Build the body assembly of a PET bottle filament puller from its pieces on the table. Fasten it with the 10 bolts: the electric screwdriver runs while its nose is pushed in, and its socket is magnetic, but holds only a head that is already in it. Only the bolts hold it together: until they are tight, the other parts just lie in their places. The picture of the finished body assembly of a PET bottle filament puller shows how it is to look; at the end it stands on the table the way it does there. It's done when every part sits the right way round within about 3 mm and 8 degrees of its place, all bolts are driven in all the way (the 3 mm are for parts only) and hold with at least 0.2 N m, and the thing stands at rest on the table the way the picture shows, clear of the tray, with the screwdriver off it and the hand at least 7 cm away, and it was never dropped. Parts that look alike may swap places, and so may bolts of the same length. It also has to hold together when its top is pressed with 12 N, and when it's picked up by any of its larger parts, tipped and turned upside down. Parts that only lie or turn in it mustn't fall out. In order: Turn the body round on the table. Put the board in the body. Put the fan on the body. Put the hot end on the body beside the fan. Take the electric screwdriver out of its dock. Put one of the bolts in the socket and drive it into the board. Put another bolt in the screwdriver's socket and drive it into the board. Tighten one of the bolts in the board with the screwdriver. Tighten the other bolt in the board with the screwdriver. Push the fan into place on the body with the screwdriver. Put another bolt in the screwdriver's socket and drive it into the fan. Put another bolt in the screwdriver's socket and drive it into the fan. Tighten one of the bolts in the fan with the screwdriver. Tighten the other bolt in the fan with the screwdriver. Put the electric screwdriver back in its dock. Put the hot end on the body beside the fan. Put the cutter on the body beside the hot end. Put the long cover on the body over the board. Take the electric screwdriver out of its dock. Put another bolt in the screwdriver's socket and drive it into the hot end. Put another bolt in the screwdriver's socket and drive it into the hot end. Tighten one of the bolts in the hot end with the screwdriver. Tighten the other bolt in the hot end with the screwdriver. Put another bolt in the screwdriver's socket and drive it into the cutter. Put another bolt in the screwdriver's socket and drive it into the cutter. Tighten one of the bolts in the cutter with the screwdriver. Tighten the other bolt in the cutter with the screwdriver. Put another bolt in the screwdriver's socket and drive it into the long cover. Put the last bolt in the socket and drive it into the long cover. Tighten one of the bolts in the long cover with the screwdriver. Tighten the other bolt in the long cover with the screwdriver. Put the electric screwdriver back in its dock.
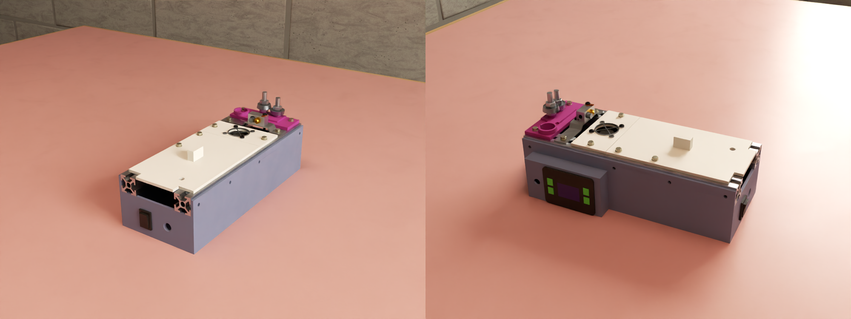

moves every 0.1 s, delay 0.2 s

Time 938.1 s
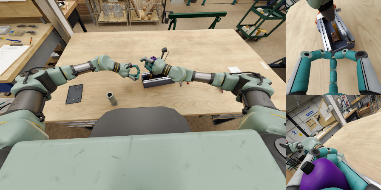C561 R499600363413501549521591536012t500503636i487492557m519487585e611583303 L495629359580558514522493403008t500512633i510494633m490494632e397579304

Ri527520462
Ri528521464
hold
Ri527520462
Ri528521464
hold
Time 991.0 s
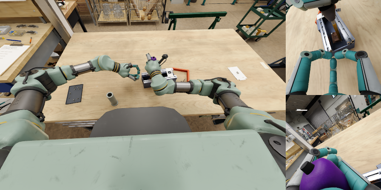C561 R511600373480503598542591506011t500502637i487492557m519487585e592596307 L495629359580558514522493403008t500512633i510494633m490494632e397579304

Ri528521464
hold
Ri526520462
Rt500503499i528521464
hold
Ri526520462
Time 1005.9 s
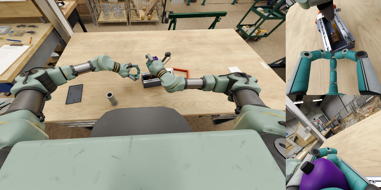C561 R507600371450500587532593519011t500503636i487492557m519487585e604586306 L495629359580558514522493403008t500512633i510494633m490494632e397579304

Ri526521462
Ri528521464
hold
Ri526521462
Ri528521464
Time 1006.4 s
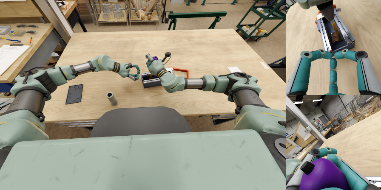C561 R508600371450500587532593519011t500503636i487492557m519487585e604586306 L495629359580558514522493403008t500512633i510494633m490494632e397579304

hold
Ri526520462
Ri528521464
hold
Ri526520462
Ri528521464
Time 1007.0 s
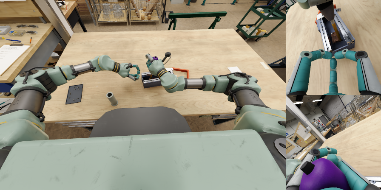C561 R508600371450500587532593519011t500503636i487492557m519487585e604586306 L495629359580558514522493403008t500512633i510494633m490494632e397579304

hold
Ri526521462
Ri528521464
hold
Ri526521462
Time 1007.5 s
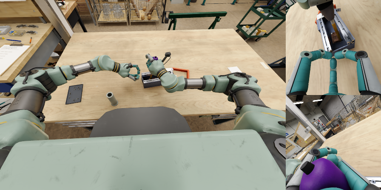C561 R508600371450500587532593519011t500503636i487492557m519487585e604586306 L495629359580558514522493403008t500512633i510494633m490494632e397579304

Ri528521464
hold
Ri526520462
Ri528521464
hold
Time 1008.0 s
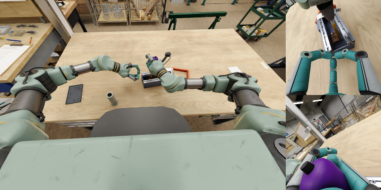C561 R508600371450500587532593519011t500503636i487492557m519487585e604586306 L495629359580558514522493403008t500512633i510494633m490494632e397579304

R500498499499499501500i526521462
R501498498499497501500i528521464e503495501
R502498498499496502500
R502498498500495503500i526521462
R502498499500495503500i528521464
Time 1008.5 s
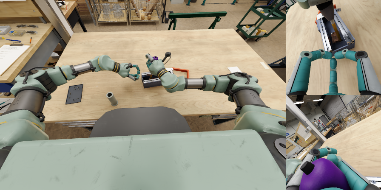C561 R508600371449500586531593519011t500503636i487492557m519487585e605586306 L495629359580558514522493403008t500512633i510494633m490494632e397579304

R502498499500495503500
R502498499499495503500i526520462
R502498499500495503500i528521464
R502498498500494503500
R502497498500494503500i526520462
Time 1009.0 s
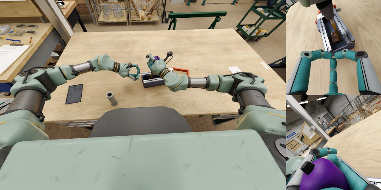C561 R508599371442497582525594521011t500503636i487492557m519487585e608584304 L494629359580558514522493403008t500512633i510494633m490494632e397578304

R502498498500495503500i528521464
R502498498500495503500e503498497
R502498498500496502500i526521462
R501498498500497501500i528521464
hold
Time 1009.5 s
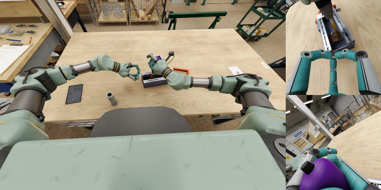C561 R509599370436494576518595523011t500503636i487492557m519487585e611584302 L495629359580559514522493403008t500512633i510494633m490494632e397578304

Ri526521462
Ri528521464
hold
Ri526521462
Ri528521464
hold
Ri526520462
Ri528521464
hold
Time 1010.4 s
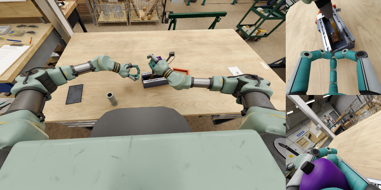C561 R509600370434493575517596524011t500503636i487492557m519487585e611584301 L495630359580558514522493403008t500512633i510494633m490494632e397579304

Ri526520462
Ri528521464
hold
Ri526521462
Rt500503499i528521464
hold
Ri526521462
Ri528521464
hold
Ri526521462
Ri528521464
Rt500504498
Rt500503498i526521462
Ri528521464
R500498499500500499500t500502499
Ri526520462
Ri528521464
hold
Ri526521462
Ri528521464
hold
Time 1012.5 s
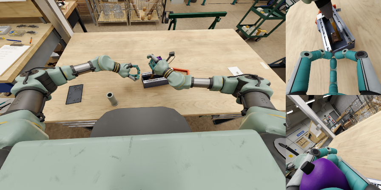C561 R509600370434493575517596524011t500502637i487492557m519487585e611584301 L495630359580558514522493403008t500512633i510494633m490494632e397579304

Ri526521462
Ri528521464
hold
Ri526521462
Ri528521464
hold
Ri526521462
Ri528521464
hold
Ri526520462
Ri528521464
hold
Ri526521462
Ri528521464
hold
Ri526521462
Ri528521464
Rt500502499
Ri526521462
Ri528521464
hold
Ri526520462
Ri528521464
hold
Ri526521462
Ri528521464
hold
Ri526521462
Ri528521464
hold
Ri526520462
Ri528521464
hold
Ri526520462
Ri528521464
hold
Ri526521462
Ri528521464
Rt500503498
Ri526521462
Ri528521464
hold
Ri526521462
Ri528521464
hold
Ri526520462
R500498498i528521464
R499498496501499499500t500503499
R499498495503498499500i526520462
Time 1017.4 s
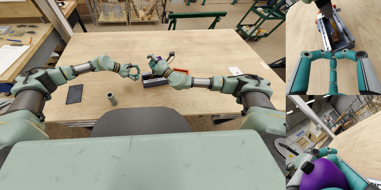C561 R509600370434493575517596524011t500503636i487492557m519487585e611584301 L495630359580558514522493403008t500512633i510494633m490494632e397579304

R498498494503498499500i528521464
R498498494503498499500
R498498494503499499500i526521462
R498498494503498499500i528521464
R498498494503498499500
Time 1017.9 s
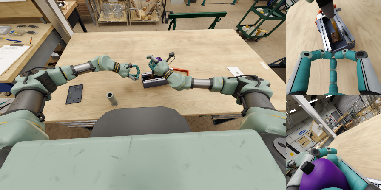C561 R509599368432490573517594528011t500502637i487492557m519487585e612585301 L495630359580558514522493403008t500512633i510494633m490494632e397579304

R498498493504498499500i526520462
R498498493504499499500i528521464
R498498493504499499500
R498498494503498499500t500503498i526520462
R498498494503498499500t500503499i528521464
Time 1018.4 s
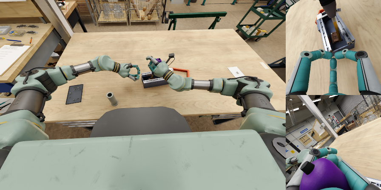C561 R508599366430488571518592534011t500502637i487492557m519487585e612586300 L495630359580558514522493403008t500512633i510494633m490494632e397579304

R498498494503498499500
R499498495503499499500t500502499i526520462
R499498496i528521464
Rt500503498
Ri526520462
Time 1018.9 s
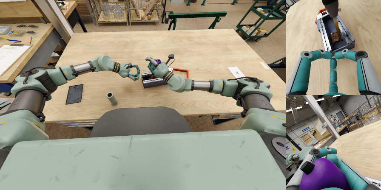C561 R507598363428485568518591538011t500502637i487492557m519487585e612586300 L495630359580558514522493403008t500512633i510494633m490494632e397579304

Ri528521464
hold
Rt500502499i526520462
Ri528521464
hold
Ri526520462
